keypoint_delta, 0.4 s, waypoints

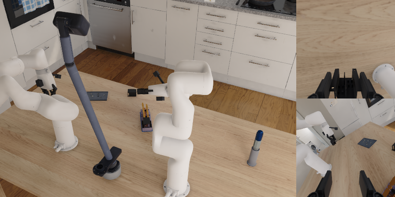R -28 1010 1424, -91 28 31, 42 53 74, 54. L -578 1088 1498, 12 98 -15, 83 -18 -52, 54. Camera 1240, 0 60 80, 100 0 0

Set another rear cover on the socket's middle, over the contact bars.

R412504526506535481503506499 L588487504515497522512495452
